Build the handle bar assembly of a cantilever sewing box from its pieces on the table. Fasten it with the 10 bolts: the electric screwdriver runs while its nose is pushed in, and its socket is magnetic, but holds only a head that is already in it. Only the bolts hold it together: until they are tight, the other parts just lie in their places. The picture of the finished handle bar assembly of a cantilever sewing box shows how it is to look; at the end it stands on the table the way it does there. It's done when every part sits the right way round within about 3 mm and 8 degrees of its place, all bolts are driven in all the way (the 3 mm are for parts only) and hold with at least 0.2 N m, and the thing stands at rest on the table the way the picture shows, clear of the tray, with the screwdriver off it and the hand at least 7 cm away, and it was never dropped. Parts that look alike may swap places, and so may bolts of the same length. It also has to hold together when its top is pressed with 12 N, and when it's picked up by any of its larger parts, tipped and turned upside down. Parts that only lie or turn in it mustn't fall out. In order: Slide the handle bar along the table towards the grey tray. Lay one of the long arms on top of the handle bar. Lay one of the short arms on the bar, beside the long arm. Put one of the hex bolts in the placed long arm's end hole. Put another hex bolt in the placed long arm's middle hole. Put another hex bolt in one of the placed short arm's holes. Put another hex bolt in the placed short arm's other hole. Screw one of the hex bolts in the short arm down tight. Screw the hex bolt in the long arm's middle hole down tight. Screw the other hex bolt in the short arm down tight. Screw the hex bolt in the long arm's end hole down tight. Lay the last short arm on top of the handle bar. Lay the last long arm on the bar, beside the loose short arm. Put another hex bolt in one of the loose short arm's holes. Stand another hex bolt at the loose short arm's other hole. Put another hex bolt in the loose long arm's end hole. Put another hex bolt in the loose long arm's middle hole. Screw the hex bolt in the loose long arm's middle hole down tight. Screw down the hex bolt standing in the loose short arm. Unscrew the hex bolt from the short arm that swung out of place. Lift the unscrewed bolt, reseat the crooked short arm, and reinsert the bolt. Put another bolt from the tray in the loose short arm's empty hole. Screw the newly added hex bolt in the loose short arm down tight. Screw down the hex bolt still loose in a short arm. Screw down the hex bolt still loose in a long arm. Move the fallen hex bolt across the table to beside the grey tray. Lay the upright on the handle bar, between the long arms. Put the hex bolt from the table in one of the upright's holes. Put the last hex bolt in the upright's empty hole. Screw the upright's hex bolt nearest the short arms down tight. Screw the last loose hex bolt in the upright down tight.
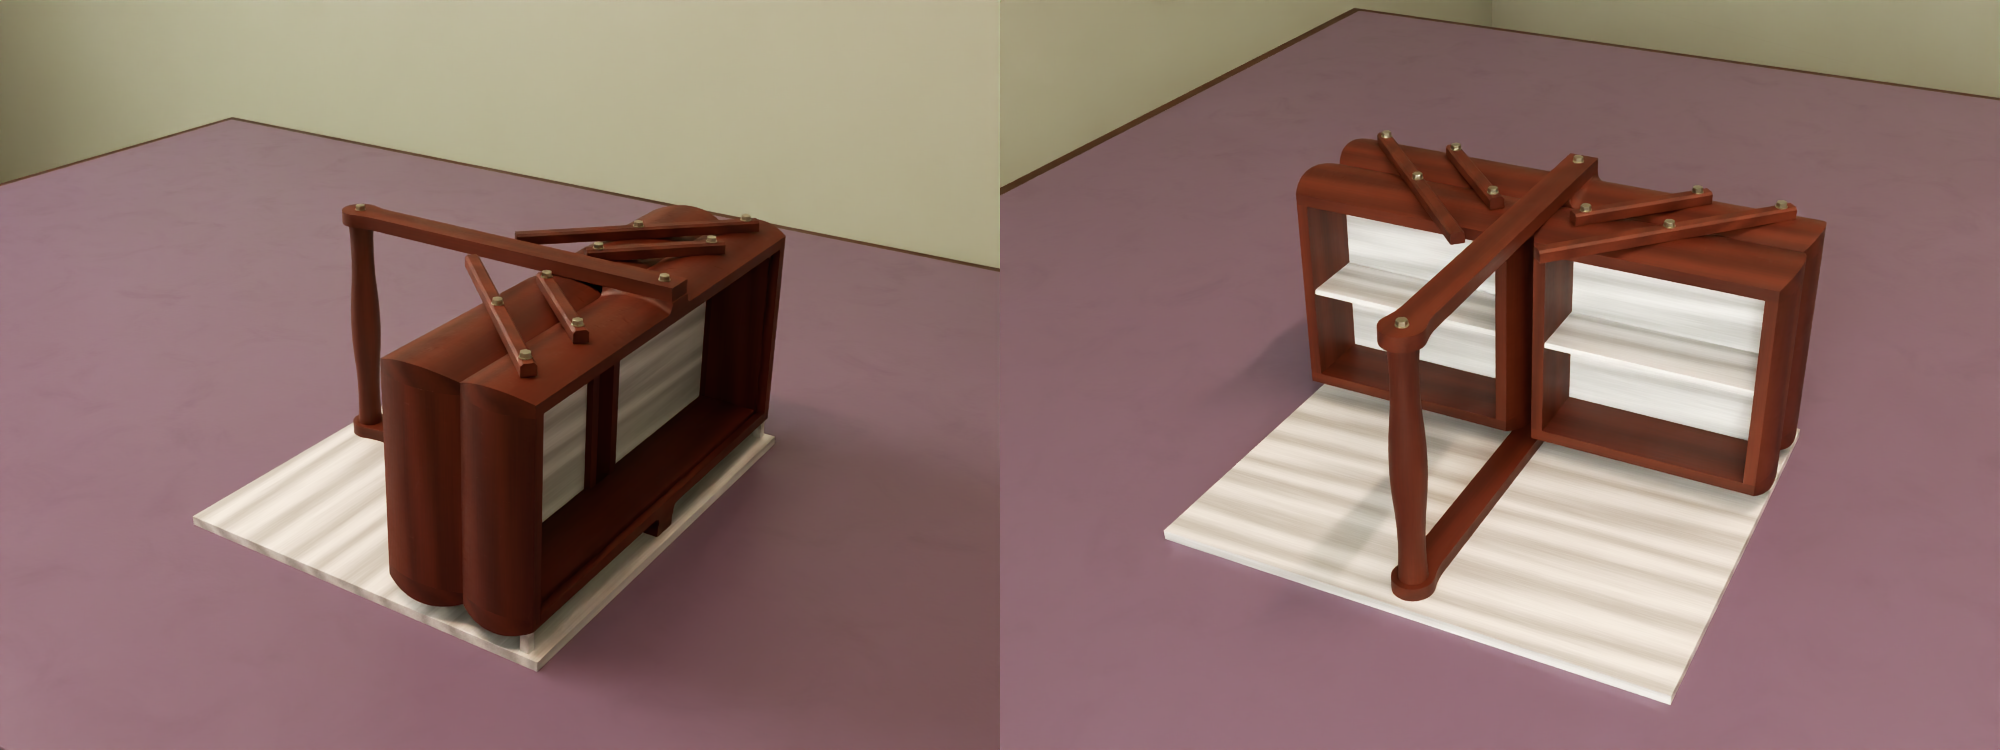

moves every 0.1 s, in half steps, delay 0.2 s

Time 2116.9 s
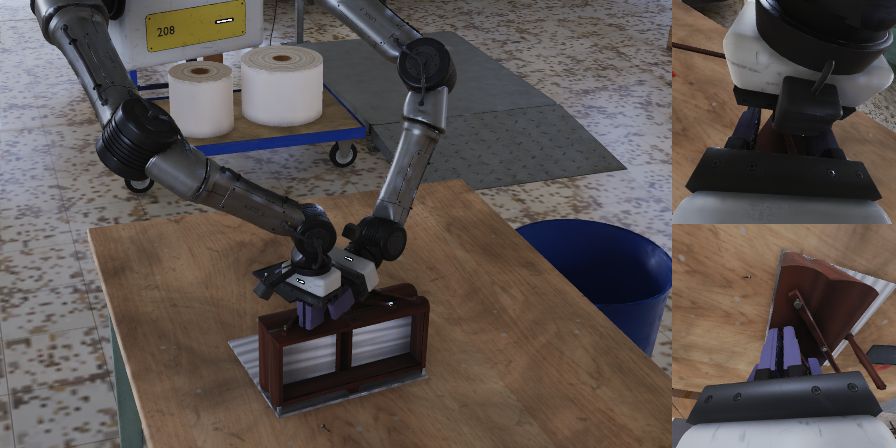C527 R498749640499600503423497563005e430657628 L501740641442537427421499562054e549658718

hold
hold
R484546510 L499500510
R485540508 L504496517e514500518
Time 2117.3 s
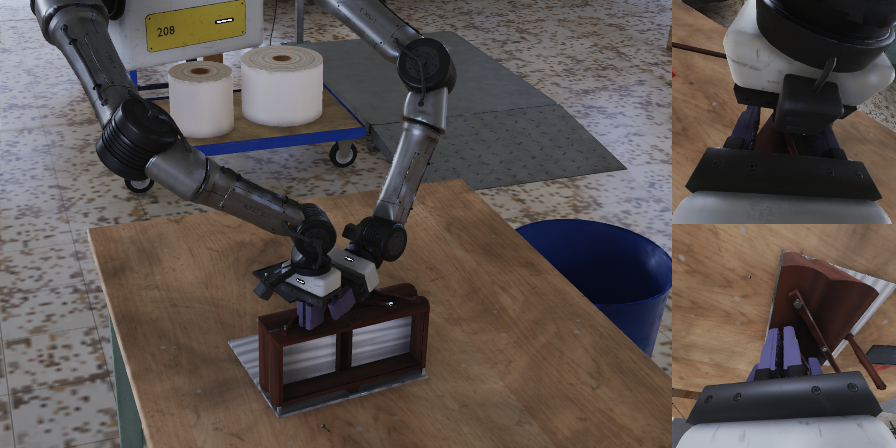C527 R498749640499600503423497563005e430657628 L502741641442537427421499562054e549658718

R489534506 L513490525e525498532
R490528505 L521484534e532494542
R493522505 L527480539e534488546
R496516505 L529478539
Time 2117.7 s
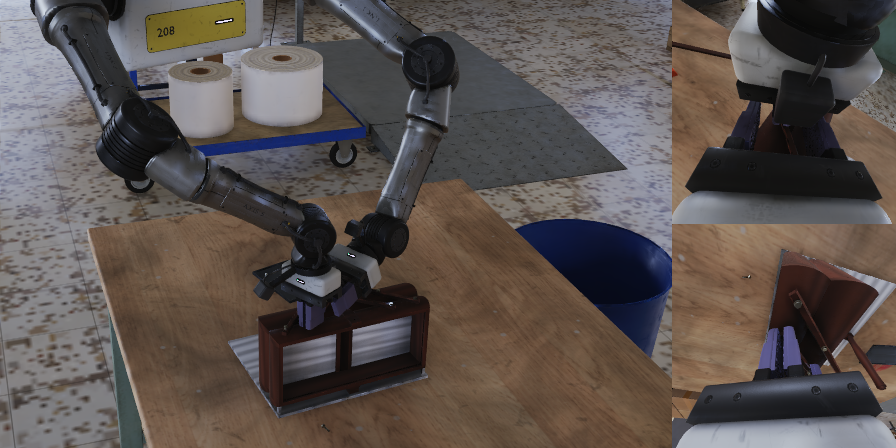C527 R498749640499600503423497563005e430657628 L504739645442537427421499562054e554657724

R499510504500500503514 L526480537
R500504503500500503507 L523482531
R500500503 L516488525
R500496503 L510492516
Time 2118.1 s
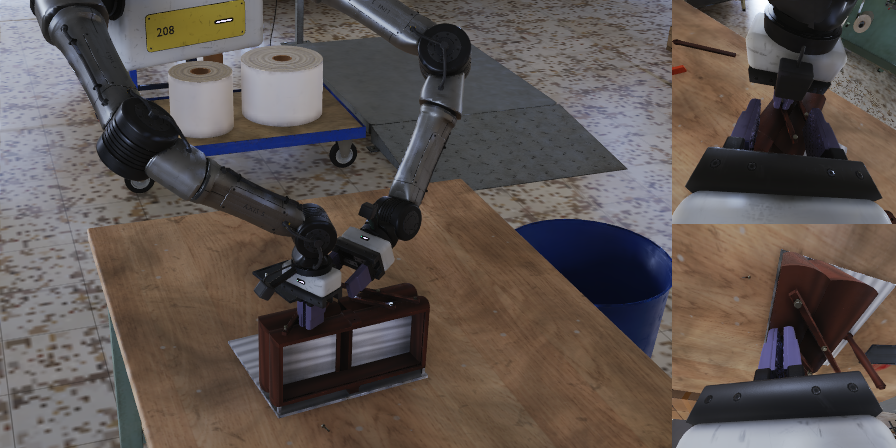C527 R498749640497600503422496563005e430657628 L510733653443537427421499562054e560653732

R500496500 L505498510
R500496497
L500502500
hold
